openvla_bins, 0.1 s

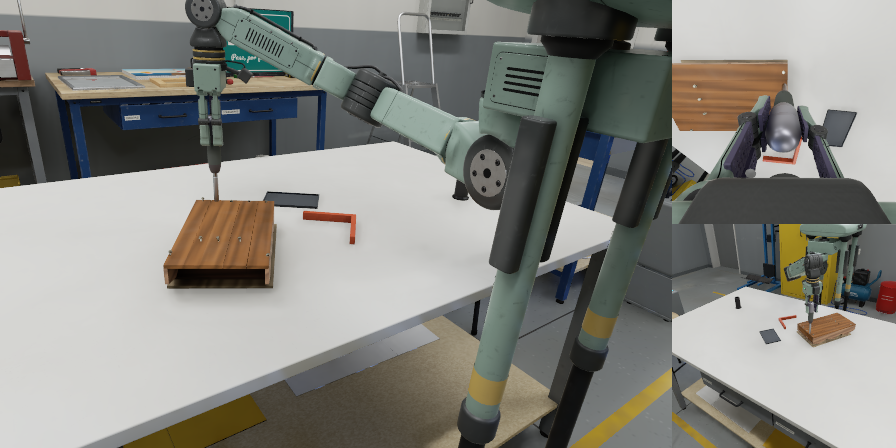R -265 -193 1007, -5 92 40, -8 -40 91, 33. Base. Camera 460, 5 -91 -40

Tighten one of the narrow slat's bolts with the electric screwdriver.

127 129 128 128 128 128 32 128 128 128
